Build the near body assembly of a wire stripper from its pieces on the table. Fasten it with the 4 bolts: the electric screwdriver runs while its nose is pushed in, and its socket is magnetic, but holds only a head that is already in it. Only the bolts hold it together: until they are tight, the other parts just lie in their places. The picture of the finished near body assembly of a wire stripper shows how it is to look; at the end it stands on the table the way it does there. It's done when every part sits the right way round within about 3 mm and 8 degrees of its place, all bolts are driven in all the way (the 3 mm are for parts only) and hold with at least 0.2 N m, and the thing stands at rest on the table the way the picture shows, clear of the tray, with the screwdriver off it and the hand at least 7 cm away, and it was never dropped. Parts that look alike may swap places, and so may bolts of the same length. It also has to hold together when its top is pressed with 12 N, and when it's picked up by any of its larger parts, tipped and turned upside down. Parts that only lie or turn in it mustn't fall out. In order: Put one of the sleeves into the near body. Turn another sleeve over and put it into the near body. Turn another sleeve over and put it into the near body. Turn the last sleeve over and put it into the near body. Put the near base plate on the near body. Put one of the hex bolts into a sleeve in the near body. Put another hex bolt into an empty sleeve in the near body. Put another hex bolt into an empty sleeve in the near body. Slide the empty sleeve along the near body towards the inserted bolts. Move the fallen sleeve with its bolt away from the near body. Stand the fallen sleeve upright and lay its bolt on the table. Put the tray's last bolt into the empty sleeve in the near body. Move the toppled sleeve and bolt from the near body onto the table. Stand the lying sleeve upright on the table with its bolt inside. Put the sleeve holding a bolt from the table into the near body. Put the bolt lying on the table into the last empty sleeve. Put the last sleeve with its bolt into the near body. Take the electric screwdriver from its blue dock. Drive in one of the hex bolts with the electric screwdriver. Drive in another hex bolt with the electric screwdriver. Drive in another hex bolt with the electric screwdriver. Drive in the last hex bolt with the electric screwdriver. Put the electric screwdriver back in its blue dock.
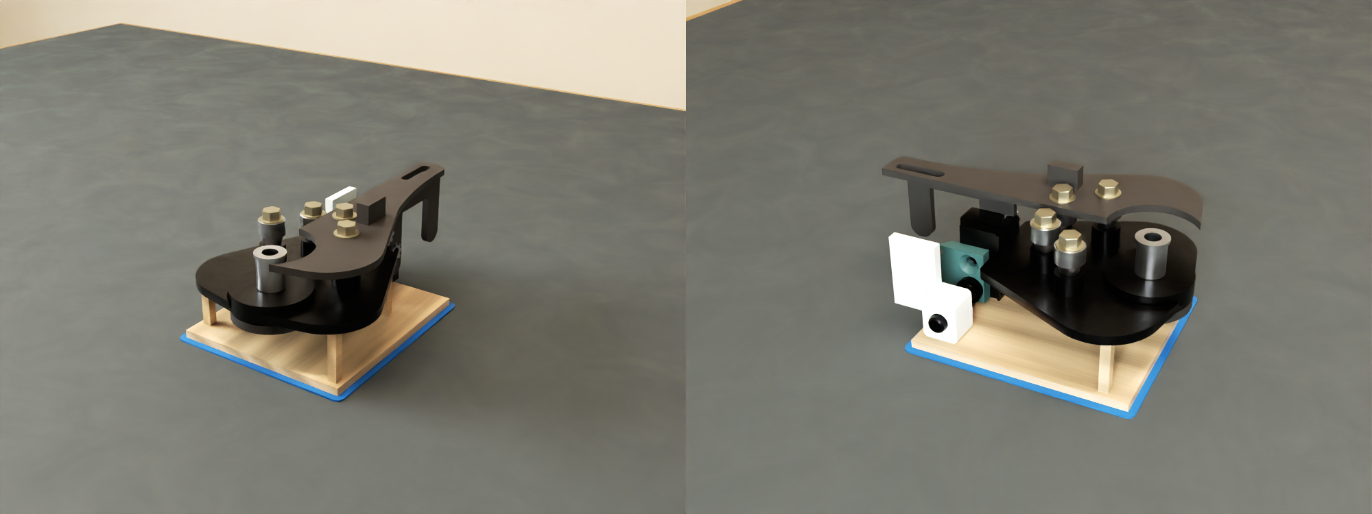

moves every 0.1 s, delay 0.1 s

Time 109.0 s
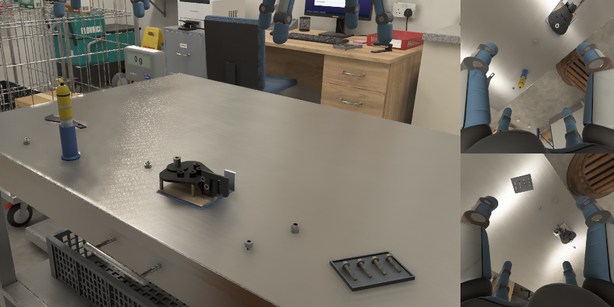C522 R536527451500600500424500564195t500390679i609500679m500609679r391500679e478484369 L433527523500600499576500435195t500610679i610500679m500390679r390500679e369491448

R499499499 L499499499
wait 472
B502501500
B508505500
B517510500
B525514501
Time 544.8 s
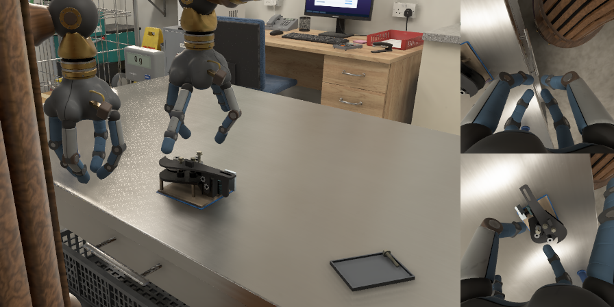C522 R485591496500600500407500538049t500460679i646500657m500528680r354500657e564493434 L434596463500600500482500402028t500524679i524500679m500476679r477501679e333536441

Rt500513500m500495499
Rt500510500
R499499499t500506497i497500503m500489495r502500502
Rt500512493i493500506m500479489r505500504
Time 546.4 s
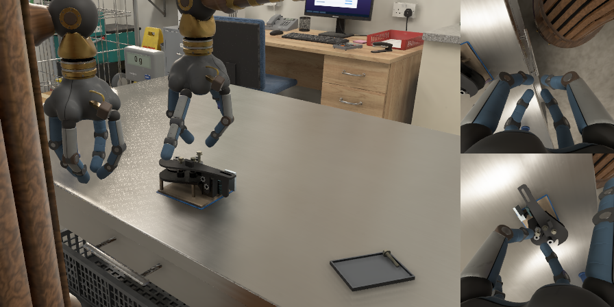C522 R485592496500600500407500537027t500476679i644500659m500523678r354500657e563494434 L434596463500600500482500402028t500524679i524500679m500476679r477501679e333536440

hold
Ri503500497
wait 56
R499502499
R499506499e497501504
R499509499
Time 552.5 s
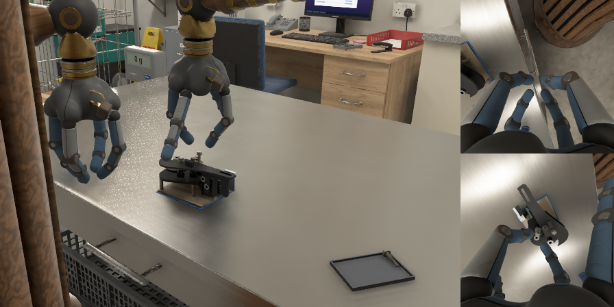C522 R484593496500600500407500537027t500476679i644500660m500523678r354500657e563494434 L434596463500600500482500402028t500524679i524500679m500476679r477501679e333536441

R499509500
R499509500
R499508499
R499507498
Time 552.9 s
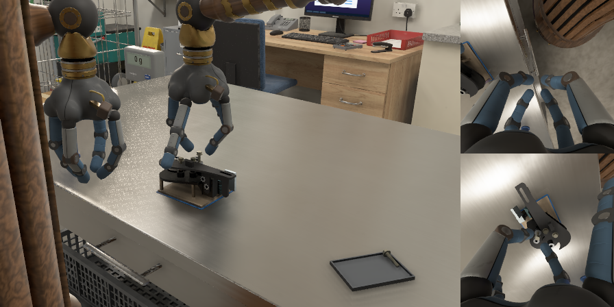C522 R484598496500600500407500537027t500476679i644500660m500523678r354500657e562496434 L434596463500600500482500402028t500524679i524500679m500476679r477501679e333536441

R499506499
R499504499
hold
hold
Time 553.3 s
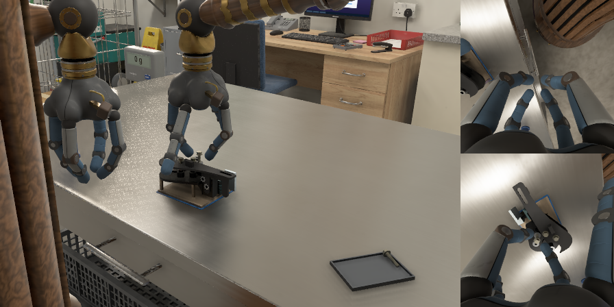C522 R484600496500600500407500537027t500476679i644500660m500523678r354500657e561497434 L434596463500600500482500402028t500524679i524500679m500476679r477501679e333536441

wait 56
Ri502500498
Rt500505500m500496500
hold
Rt500505500m500496500
Rt500505500m500496500
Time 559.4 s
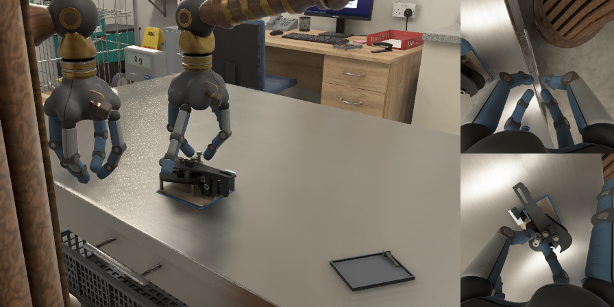C522 R484600496500600500407500537019t500481679i643500661m500520678r354500657e561497434 L434596463500600500482500402028t500524679i524500679m500476679r477501679e333536441

Rt500505500m500496500
Rt500505500m500496500
Rt500505500m500495500
Rt500501499m500498499
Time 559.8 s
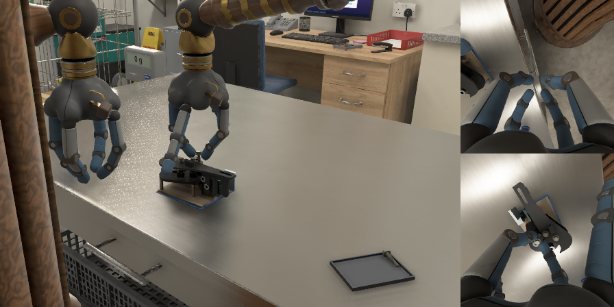C522 R484600496500600500407500537012t500486679i643500661m500517679r354500657e561497434 L434596463500600500482500402028t500524679i524500679m500476679r477501679e333536441

R499500499t500502498i500500499m500495497r504500504
Ri498500501r506500505
Rt500505498i498500502m500494497r508500506
Ri499500500m500495498r507500506
